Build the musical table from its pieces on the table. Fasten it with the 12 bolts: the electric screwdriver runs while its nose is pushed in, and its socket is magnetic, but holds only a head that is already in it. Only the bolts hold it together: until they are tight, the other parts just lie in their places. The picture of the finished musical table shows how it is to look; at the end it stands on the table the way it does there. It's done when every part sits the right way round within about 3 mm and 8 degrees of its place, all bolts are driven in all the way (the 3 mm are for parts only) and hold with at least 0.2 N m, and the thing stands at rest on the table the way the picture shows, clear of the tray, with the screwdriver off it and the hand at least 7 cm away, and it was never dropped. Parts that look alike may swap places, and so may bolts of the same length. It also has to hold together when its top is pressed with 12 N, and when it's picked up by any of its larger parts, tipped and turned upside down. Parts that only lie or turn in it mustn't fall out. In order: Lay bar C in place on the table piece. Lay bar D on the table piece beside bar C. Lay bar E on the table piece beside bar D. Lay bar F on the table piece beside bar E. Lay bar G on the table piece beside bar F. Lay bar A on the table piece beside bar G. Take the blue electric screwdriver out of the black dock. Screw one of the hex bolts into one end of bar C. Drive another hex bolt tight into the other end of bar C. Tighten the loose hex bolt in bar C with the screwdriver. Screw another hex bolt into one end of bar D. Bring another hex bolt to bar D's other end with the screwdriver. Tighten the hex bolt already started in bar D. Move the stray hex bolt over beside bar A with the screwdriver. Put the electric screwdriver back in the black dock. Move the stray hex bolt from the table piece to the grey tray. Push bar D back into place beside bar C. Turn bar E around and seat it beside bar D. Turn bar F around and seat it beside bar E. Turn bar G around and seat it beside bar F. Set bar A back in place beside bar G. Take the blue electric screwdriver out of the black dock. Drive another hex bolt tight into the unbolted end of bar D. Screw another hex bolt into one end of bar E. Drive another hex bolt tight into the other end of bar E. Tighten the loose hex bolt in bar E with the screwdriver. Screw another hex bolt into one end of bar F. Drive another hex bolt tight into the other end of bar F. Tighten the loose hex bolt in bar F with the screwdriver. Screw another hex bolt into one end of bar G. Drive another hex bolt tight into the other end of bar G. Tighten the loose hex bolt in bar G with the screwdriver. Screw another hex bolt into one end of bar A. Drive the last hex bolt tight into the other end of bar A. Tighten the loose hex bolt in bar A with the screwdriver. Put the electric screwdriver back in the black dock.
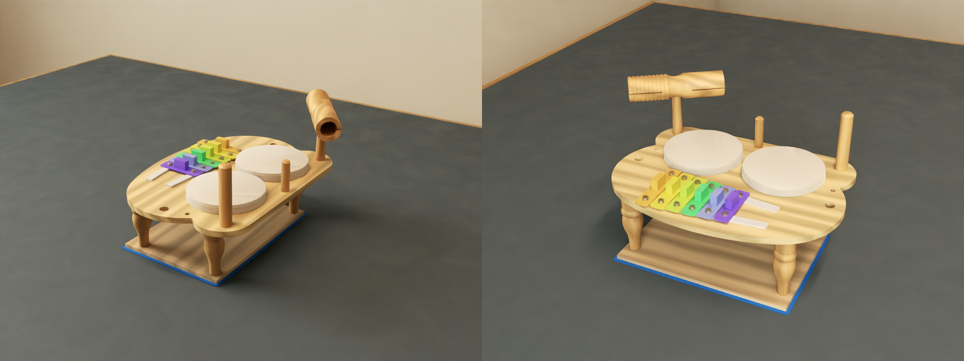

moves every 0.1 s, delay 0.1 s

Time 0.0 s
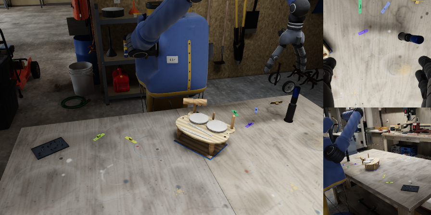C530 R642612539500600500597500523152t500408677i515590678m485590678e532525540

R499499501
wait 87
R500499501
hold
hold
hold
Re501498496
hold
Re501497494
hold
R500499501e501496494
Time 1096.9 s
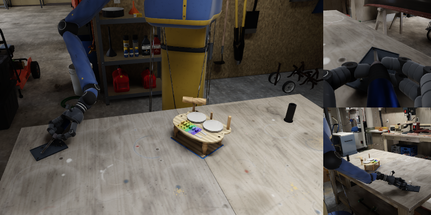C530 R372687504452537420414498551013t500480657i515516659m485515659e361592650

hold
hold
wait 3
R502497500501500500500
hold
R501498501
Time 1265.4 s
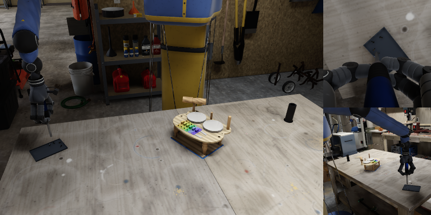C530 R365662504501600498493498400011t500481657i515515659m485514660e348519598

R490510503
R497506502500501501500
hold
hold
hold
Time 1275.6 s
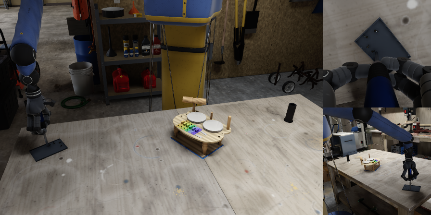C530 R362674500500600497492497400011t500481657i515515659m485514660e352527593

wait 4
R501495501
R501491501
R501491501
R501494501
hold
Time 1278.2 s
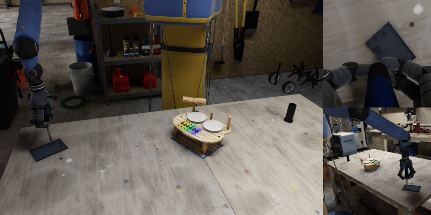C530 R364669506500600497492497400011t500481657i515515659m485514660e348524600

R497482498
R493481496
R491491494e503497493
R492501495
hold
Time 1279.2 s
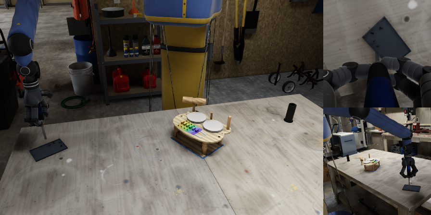C530 R360665504500600497492497400011t500481657i515515659m485514660e348522599

hold
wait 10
R502498501
R504500500
R506502499
R506503500
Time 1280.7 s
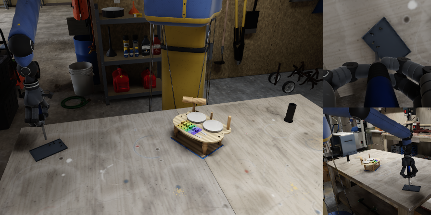C530 R360666503500600497492497400011t500481657i515515659m485514660e348522599

R505503500
R505502500
R505502500
R505502500
R505502500
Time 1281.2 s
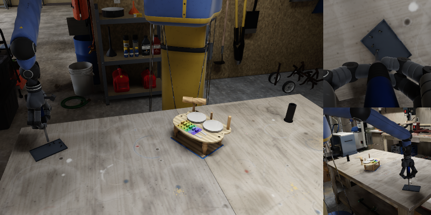C530 R362669503500600497492497400011t500481657i515515659m485514660e349524597

R504502501
R503502501
R501502501
R501501501
R501500501
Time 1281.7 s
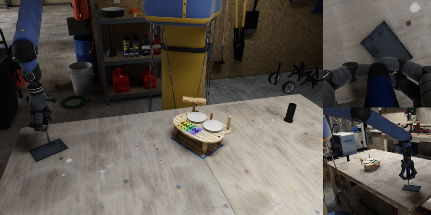C530 R363672503500600497492497400011t500481657i515515659m485514660e350526597

R501500500
hold
R501499501
R501499501
R501499501
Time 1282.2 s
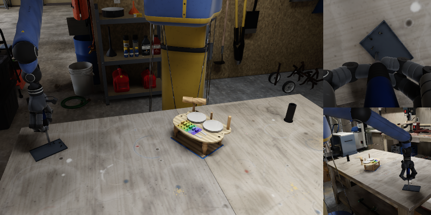C530 R363673503500600497492497400011t500481657i515515659m485514660e350527596

R501497501
hold
hold
hold
hold
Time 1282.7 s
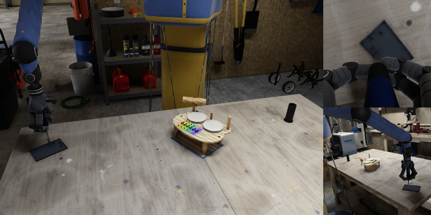C530 R363673503500600497492497400011t500481657i515515659m485514660e350526596

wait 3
R502498501
R502499501
R502499500
R501499497500501500500
R501500494500502500500
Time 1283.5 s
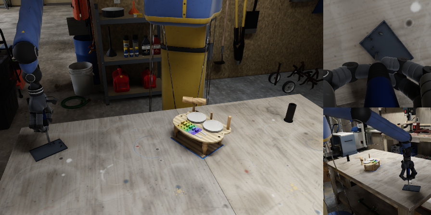C530 R363673503500600497492497400011t500481657i515515659m485514660e351527596

R501499490500505500500
R501499487499509500500
R500499484499514500500
R499498482500518500500
R499498481500520500500
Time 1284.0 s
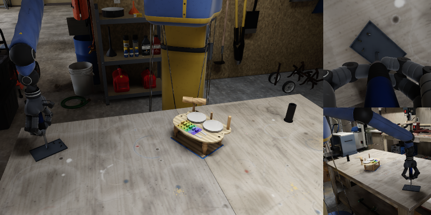C530 R363673495500600497475497403011t500481657i515515659m485514660e354529592

R500498480499521501500
R499499481499521501500e517510481
R500500480500519501500
R499500479500515501500
R499500483499511500500
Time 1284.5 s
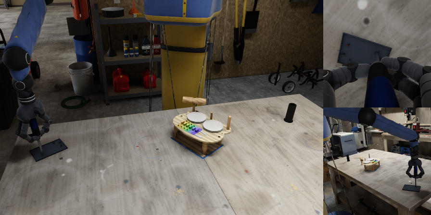C530 R362673484499600498441498419011t500481657i515515659m485514660e361534583

R499500488499506500500
R498499493
R498498495
R498499496
R500499496
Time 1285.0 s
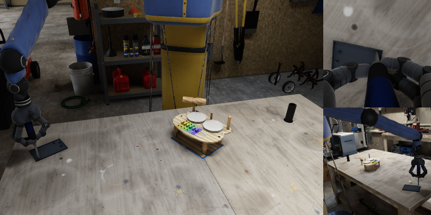C530 R360673478499600498435498424011t500481657i515515659m485514660e366536578

R500498497
hold
hold
hold
hold
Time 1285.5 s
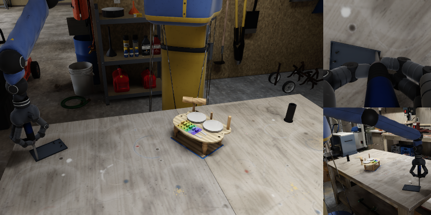C530 R360673477499600497435497424011t500481657i515515659m485514660e368536577

hold
hold
R502497501500501501500
R502493503500505501500
R502489505499509500500
R501490507498515499500
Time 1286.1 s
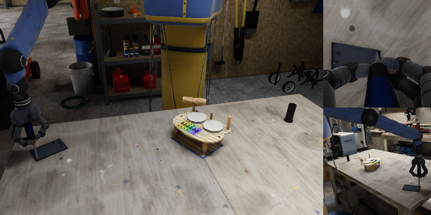C530 R360672477498600497431497428011t500481657i515515659m485514660e367536577

R500494509496518497500
R497498514491518493500e476508534
R497500517486518491500
R496501520483518490500
R497501520482517491500
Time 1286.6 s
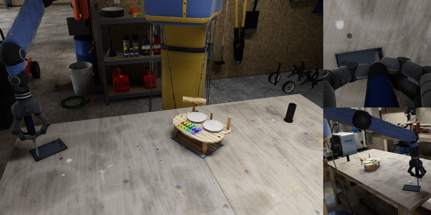C530 R359671483505598481411496455011t500481657i515515659m485514660e354538595

R499503521481517492500
R503504521480518493500e478516567
R507506521479518495500
R510508519479518497500i500486492
R511509518478518498500
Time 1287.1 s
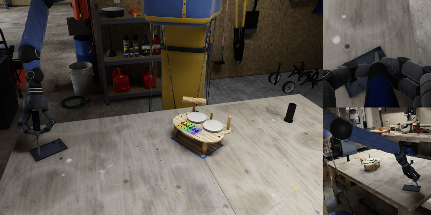C530 R359674493503585448401497488011t500481657i515515659m485514660e341545630

R513509517478518499500e501523537
R515510516478518501500
R516510514479518502500
R516513513480517504500
R516514511480517505500e525548499
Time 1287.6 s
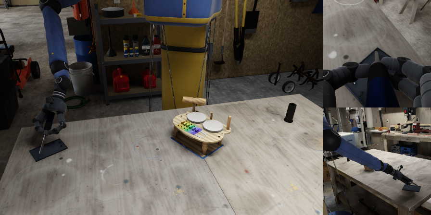C530 R365679500481560423403498523010t500482657i515515659m485514660e342558648

R516514508482516506500
R515513505485514506500
R512512503488511506500
R509508502492508505500t500515489
R506504501495505503500
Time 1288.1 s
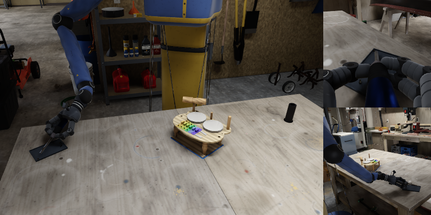C530 R371686503457537418411500546010t500482657i515515659m485514660e356582646

hold
hold
Rm500491496
R503498501500501501500
hold
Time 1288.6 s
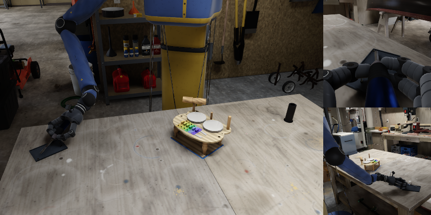C530 R371687503454534418413499549010t500482657i515515659m485514660e361587644

hold
R500498500
hold
R501498501
hold
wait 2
